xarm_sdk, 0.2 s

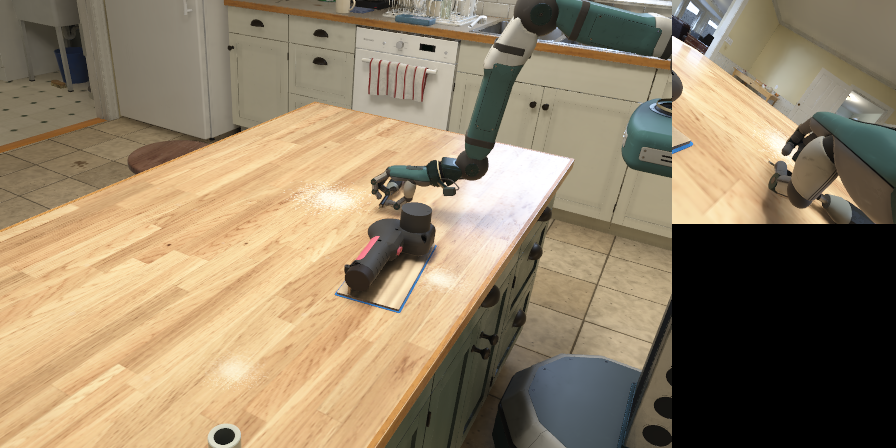R 635 228 26, 44 26 -86, 86 17 49, 4, tips 18 33 107, 18 61 108, 7 43 74. Base. Camera 78 1395 653, 45 -76 -47, -85 -52 4
arm.set_servo_cartesian([635.2, 228.1, 26.1, 150.2, -8.7, 106.0])
arm.set_gripper_position(31)
arm.move_thumb(17.7, 33.4, 106.5)
arm.move_index(18.4, 60.8, 107.8)
arm.move_middle(6.6, 43.1, 73.8)
base.move(0.0, 0.0, 0.0)

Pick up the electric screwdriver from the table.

arm.set_servo_cartesian([640.0, 203.0, 49.3, 153.6, -7.4, 103.7])
arm.set_gripper_position(29)
arm.move_thumb(17.7, 32.8, 106.7)
arm.move_index(18.4, 60.8, 107.7)
arm.move_middle(6.6, 43.2, 74.0)
